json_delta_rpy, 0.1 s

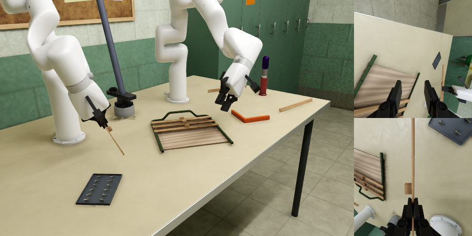R 306 -319 141, -1 41 -91, -33 -86 -39, 3. L 557 45 169, 0 -70 -71, 0 -71 70, 44. Camera 1127 -812 512, -64 68 -37, 73 68 -2

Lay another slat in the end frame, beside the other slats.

{"right": {"position": {"x": 10.0, "y": 20.6, "z": 1.8}, "rotation": {"roll": 1.3, "pitch": -0.6, "yaw": 1.1}, "grip": 0.00}, "left": {"position": {"x": 0.0, "y": -0.1, "z": 0.0}}}
